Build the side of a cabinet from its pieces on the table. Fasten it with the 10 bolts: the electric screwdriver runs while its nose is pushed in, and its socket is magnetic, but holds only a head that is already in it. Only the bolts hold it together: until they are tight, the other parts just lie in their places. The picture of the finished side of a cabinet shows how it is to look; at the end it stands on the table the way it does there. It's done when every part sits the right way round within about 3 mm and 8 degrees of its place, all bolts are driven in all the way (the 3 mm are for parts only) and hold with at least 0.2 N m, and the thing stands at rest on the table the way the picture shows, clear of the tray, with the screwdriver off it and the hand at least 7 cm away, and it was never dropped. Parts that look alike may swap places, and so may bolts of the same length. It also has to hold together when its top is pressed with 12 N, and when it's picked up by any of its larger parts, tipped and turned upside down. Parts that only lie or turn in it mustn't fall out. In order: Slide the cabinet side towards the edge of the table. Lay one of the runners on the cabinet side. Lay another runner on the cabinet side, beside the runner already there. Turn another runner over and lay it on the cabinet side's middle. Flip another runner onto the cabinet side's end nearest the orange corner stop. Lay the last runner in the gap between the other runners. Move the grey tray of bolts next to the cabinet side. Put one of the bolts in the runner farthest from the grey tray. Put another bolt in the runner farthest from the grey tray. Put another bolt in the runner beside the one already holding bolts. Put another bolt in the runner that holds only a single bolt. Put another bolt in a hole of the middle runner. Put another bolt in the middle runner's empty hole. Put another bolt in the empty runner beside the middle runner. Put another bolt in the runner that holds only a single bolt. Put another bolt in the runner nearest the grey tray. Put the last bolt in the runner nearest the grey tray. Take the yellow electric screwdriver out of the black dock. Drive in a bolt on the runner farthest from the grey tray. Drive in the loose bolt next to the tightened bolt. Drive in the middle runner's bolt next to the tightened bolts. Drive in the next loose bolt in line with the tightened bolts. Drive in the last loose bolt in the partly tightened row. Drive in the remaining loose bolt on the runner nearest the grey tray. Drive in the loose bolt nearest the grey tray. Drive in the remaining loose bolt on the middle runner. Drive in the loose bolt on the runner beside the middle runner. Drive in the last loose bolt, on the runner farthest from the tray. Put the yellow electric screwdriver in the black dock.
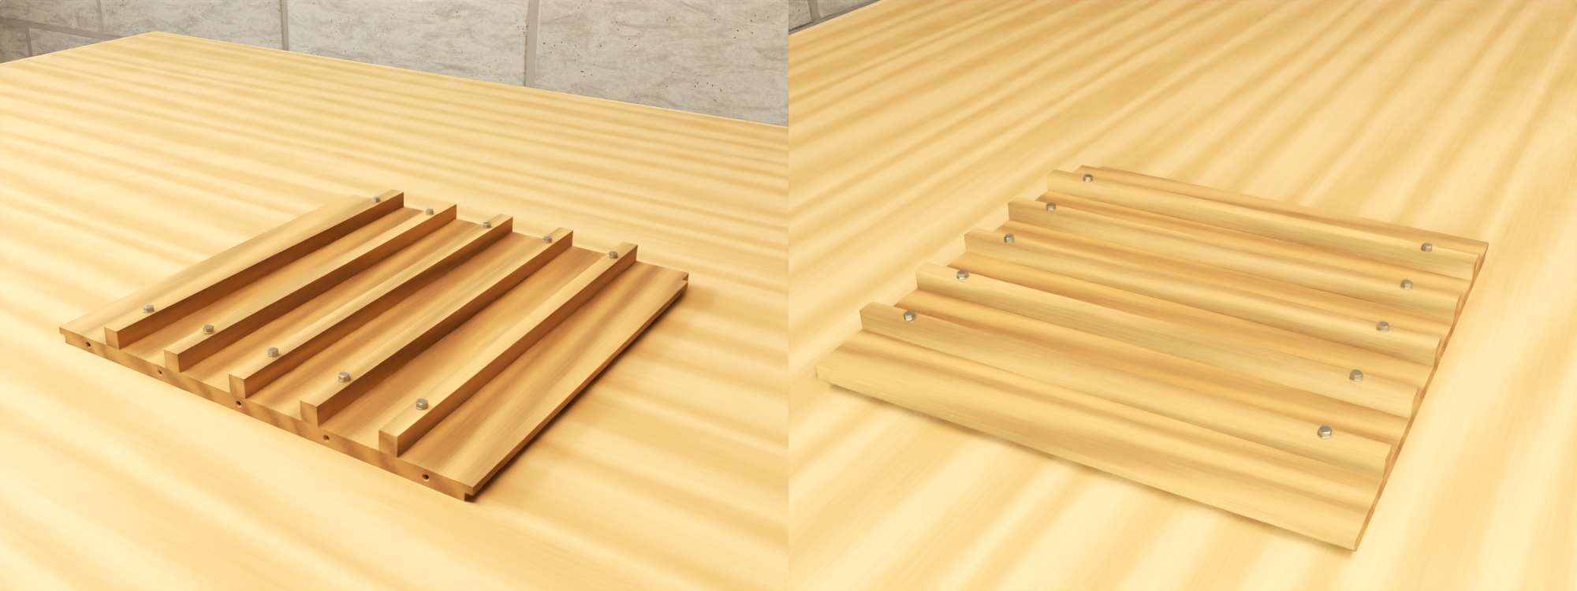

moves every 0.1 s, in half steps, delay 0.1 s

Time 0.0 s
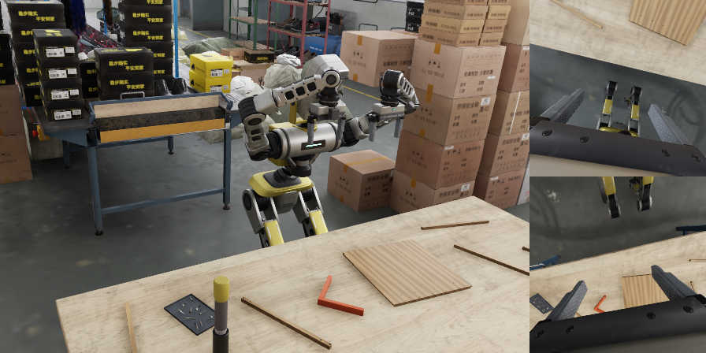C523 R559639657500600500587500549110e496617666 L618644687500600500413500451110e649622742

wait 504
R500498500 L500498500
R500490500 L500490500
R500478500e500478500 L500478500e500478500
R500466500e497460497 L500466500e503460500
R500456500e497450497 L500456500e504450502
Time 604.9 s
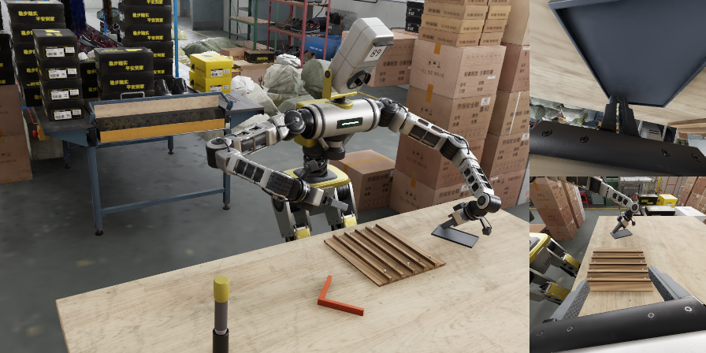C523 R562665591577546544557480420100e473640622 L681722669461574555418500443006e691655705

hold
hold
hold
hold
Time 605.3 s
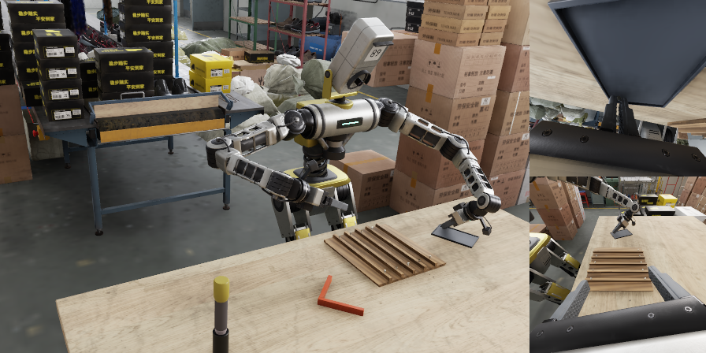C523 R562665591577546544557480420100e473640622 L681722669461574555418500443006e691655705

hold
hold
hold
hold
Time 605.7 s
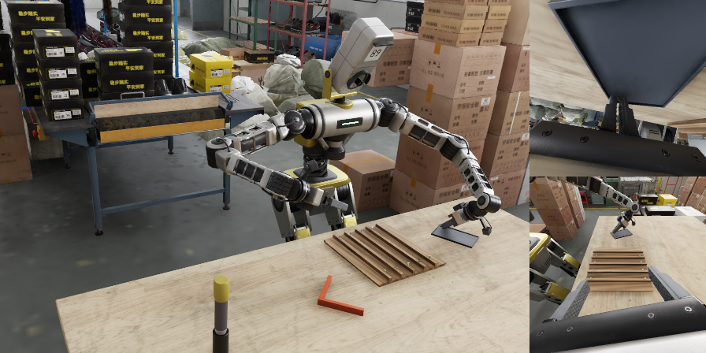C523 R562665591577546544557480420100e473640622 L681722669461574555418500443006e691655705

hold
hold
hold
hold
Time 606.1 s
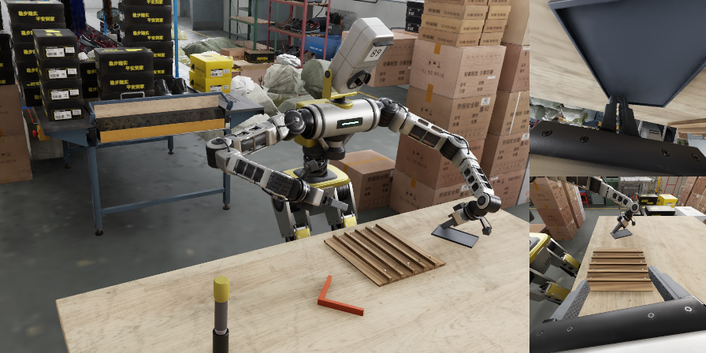C523 R562665591577546544557480420100e473640622 L681722669461574555418500443006e691655705

hold
hold
hold
hold
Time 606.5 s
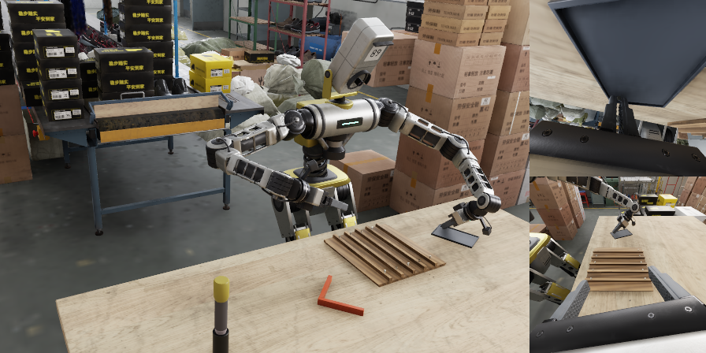C523 R562665591577546544557480420100e473640622 L681722669461574555418500443006e691655705

hold
L500496500
L501490501
L497480500497502500500
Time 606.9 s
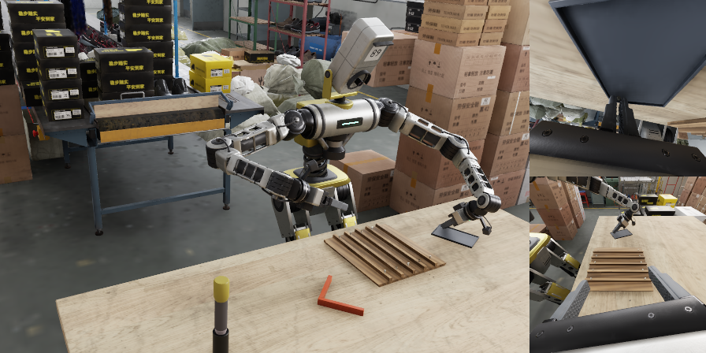C523 R562665591577546544557480420100e473640622 L681721669461574555418500443006e691655705

L489470497492506500500
L475464494482514504500
L456462489469524505500e519474537
L439464489457532508500
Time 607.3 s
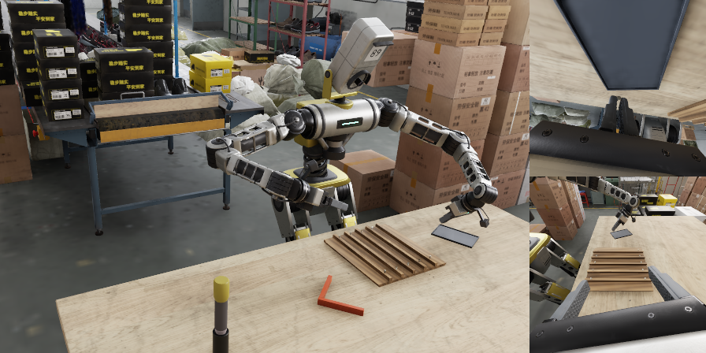C523 R562666591577546544557480420100e473640622 L677715668464579550414493450006e693652709

L425470489449538510500
L420476488443542510500
L421480487442544509500
L423484486443544510500
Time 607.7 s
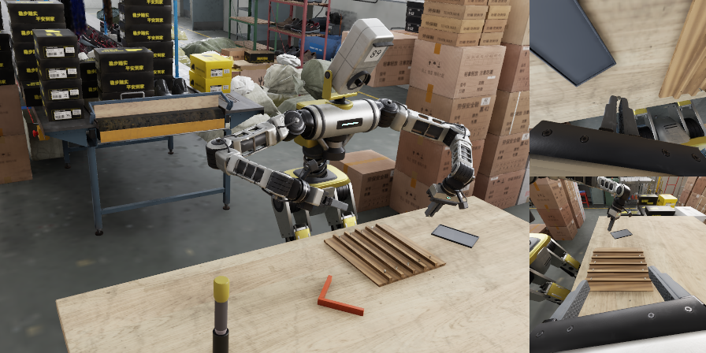C523 R562665591577546544557480420100e473641622 L659708665471593521404473490006e696648721

L424488484443544510500
L424494484443544510500
L421496484442544512500
L421500484440544510500
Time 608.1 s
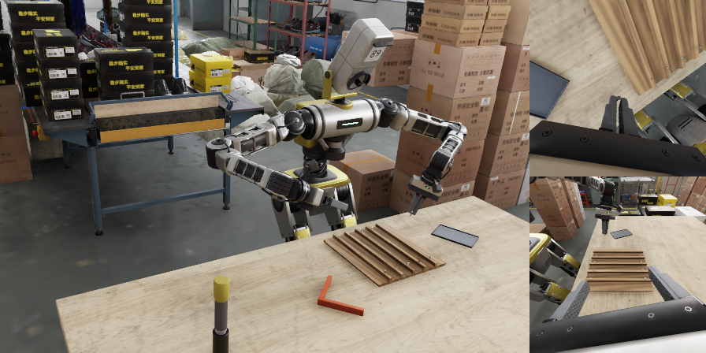C523 R562665591577546544557480420100e473641622 L642706661466593490411471535006e696649729

L424506484442544509500e495510527
L425512486445542509500
L430516487450538509500
L444520493459530506500
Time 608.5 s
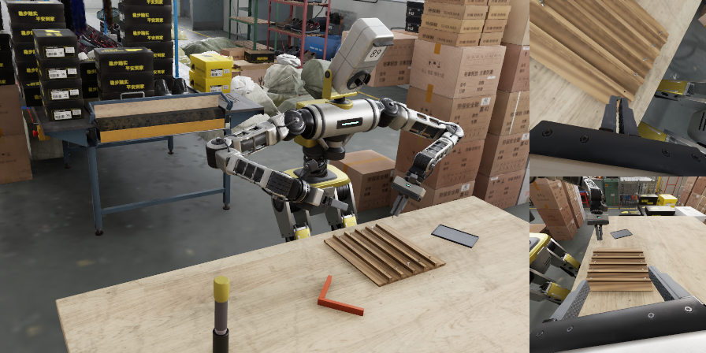C523 R561665591577546544557480420100e473641622 L627708659455583468427486566006e695652733

L463524496472520505500
L482526498484512504500
L496520498
L501512501
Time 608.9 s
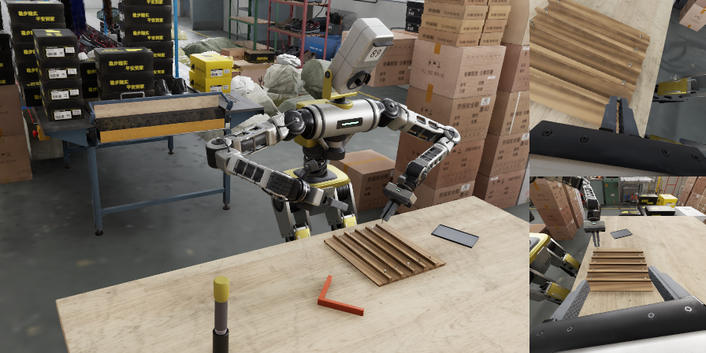C523 R562665591577546544557480420100e473641622 L620712658447574460437497578006e694656735

hold
hold
hold
hold
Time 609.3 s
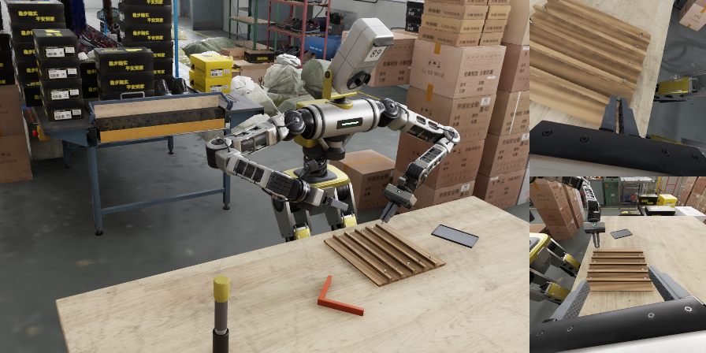C523 R562665591577546544557480420100e473641622 L620713658447575460437497577006e693657735

hold
hold
hold
hold
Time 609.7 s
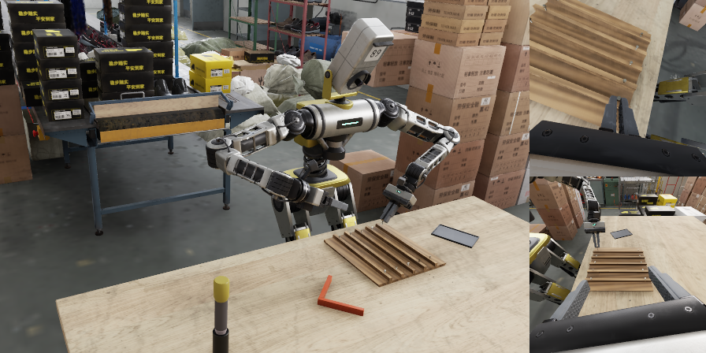C523 R562665591577546544557480420100e473641622 L620713658447575460437497577006e693657735

hold
hold
hold
hold
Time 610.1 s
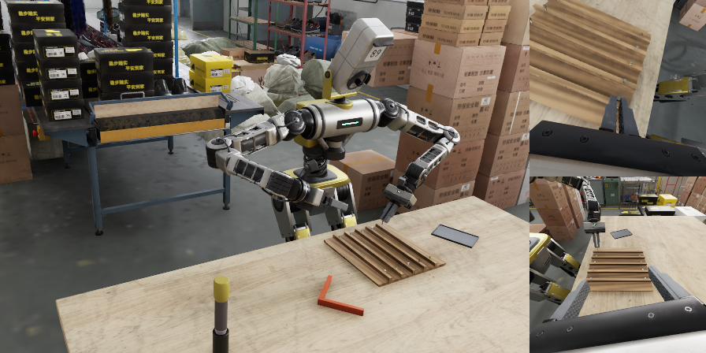C523 R562665591577546544557480420100e473641622 L620713658447575460437497577006e693657735

hold
hold
hold
hold
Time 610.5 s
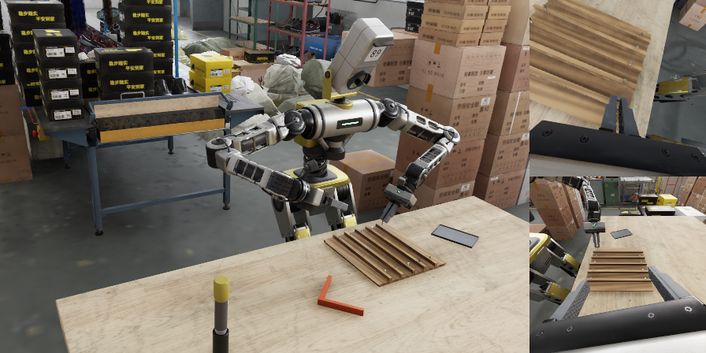C523 R562665591577546544557480420100e473641622 L620713658447575460437497577006e693657735

hold
hold
hold
hold
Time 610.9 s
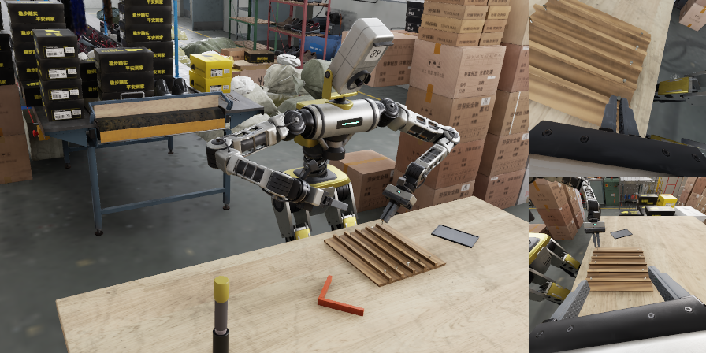C523 R562665591577546544557480420100e473641622 L620713658447575460437497577006e693657735

hold
hold
hold
hold
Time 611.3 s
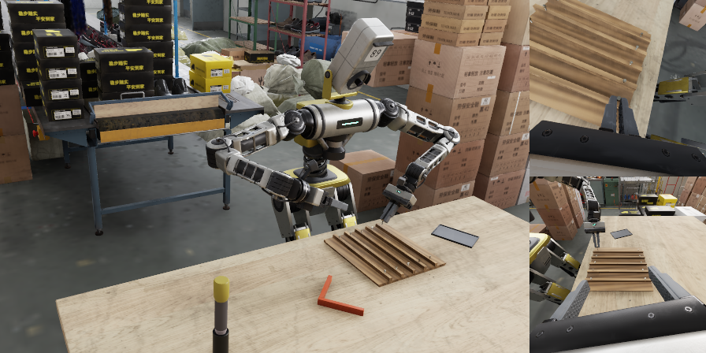C523 R562665591577546544557480420100e473641622 L620713658447575460437497577006e693657735

hold
hold
hold
hold
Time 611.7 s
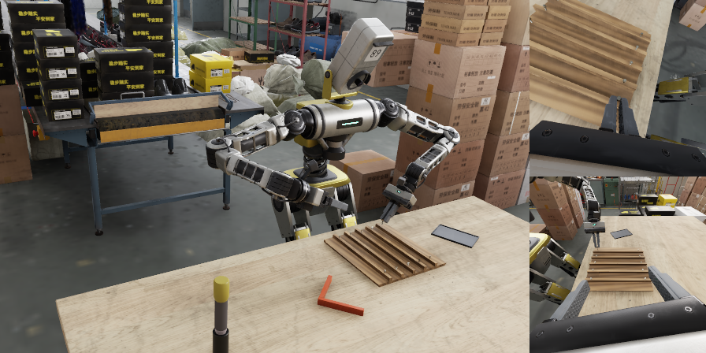C523 R562665591577546544557480420100e473641622 L620713658447575460437497577006e693657735

hold
hold
hold
L501502501
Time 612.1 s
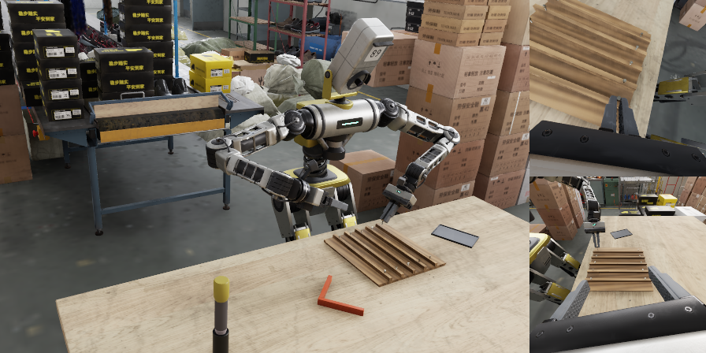C523 R562665591577546544557480420100e473641622 L620713658447575460437497577006e693657735

L504502504
L504506504
L501508501
L500510500
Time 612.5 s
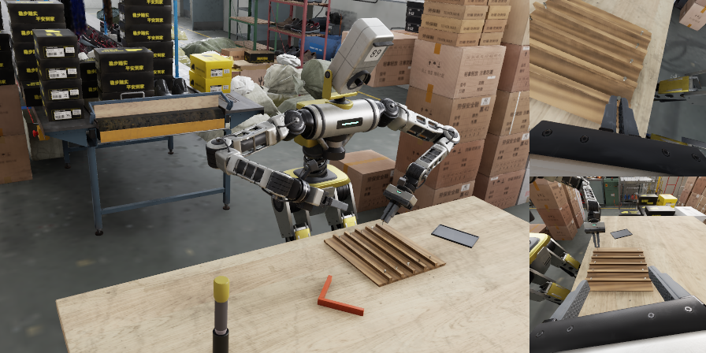C523 R562665591577546544557480420100e473641622 L621714658447575460437497577006e693657736

L500510500
L500510500
L500508500
hold
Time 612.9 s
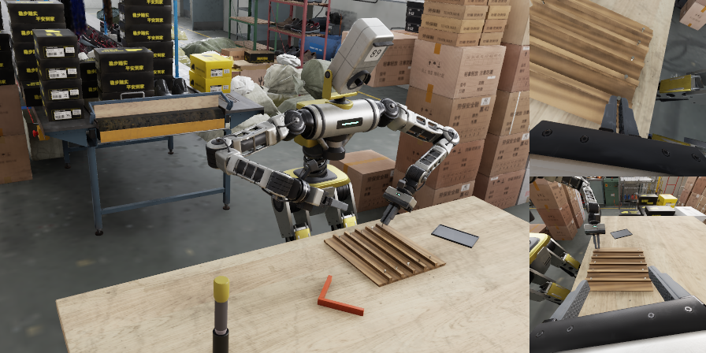C523 R562665591577546544557480420100e473641622 L621716658447575460437497577006e693657736

hold
hold
hold
Le494510508
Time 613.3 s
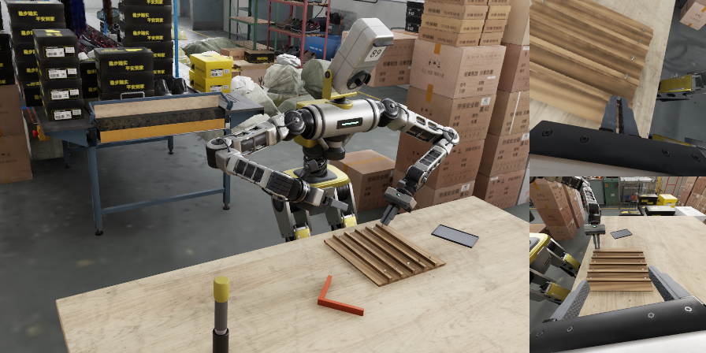C523 R562665591577546544557480420100e473641622 L621717658447575460437497577006e693658736

hold
hold
hold
L500502500
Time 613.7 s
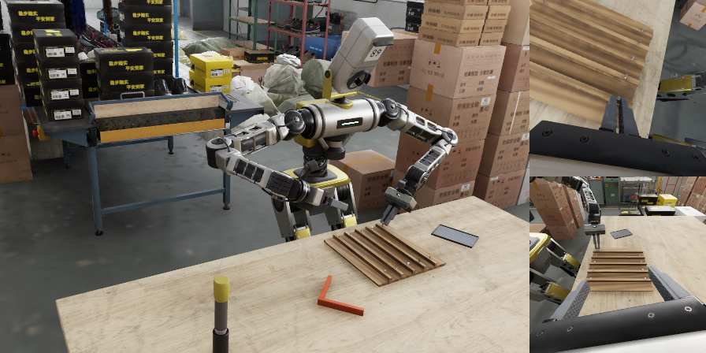C523 R562665591577546544557480420100e473640622 L621717658447575460437497577006e692659737

hold
L500502500
hold
hold
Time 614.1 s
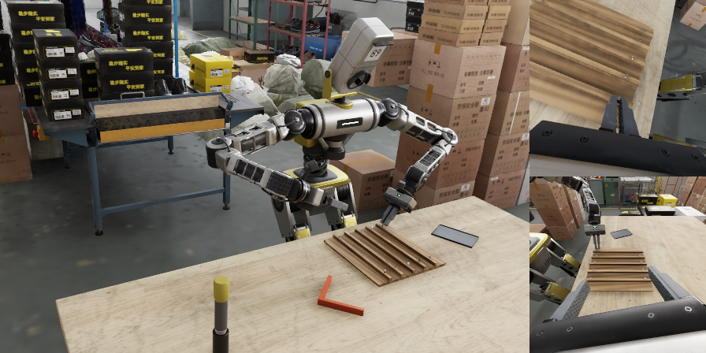C523 R562665591577546544557480420100e473640622 L621717658447575460437497577006e692659737

hold
hold
hold
hold
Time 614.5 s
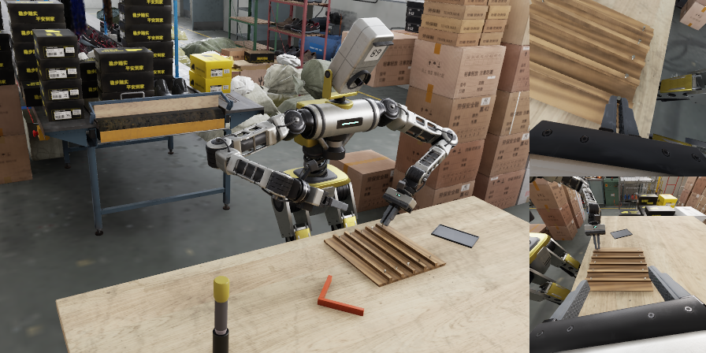C523 R562665591577546544557480420100e473640622 L621717658447575460437497577006e692659737

hold
hold
hold
hold
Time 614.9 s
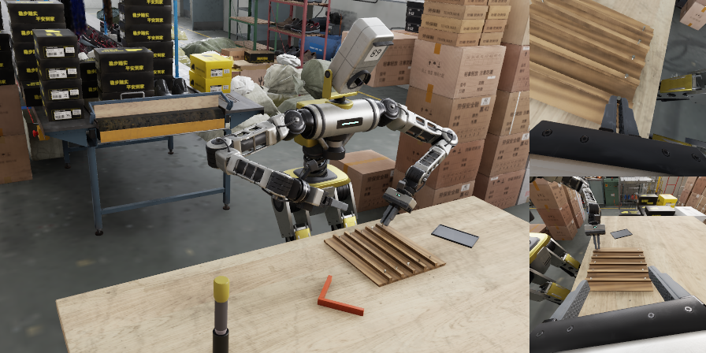C523 R562665591577546544557480420100e473640622 L621717658447575460437497577006e692659737

hold
hold
hold
hold
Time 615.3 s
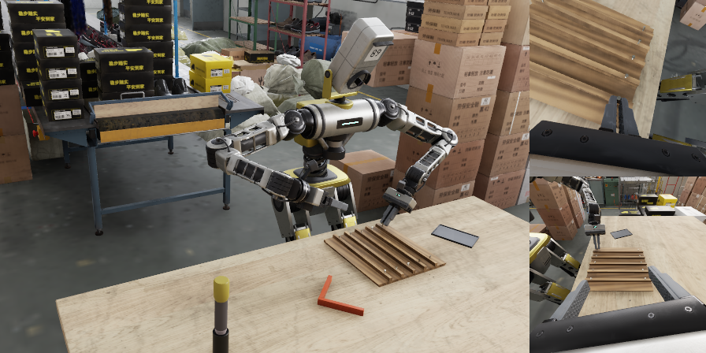C523 R562665591577546544557480420100e473640622 L621717658447575460437497577006e692659737

hold
hold
hold
hold
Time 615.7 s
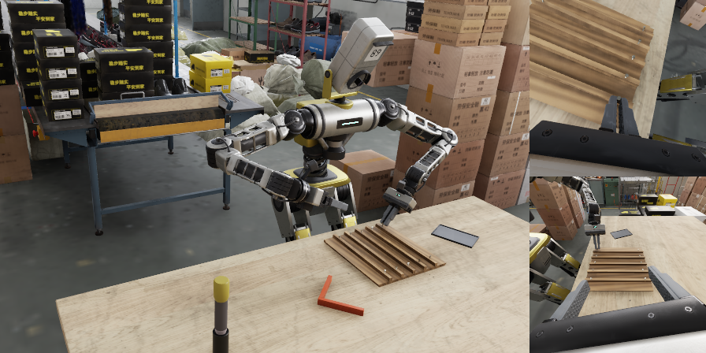C523 R562665591577546544557480420100e473640622 L621717658447575460437497577006e692659737

hold
hold
hold
hold
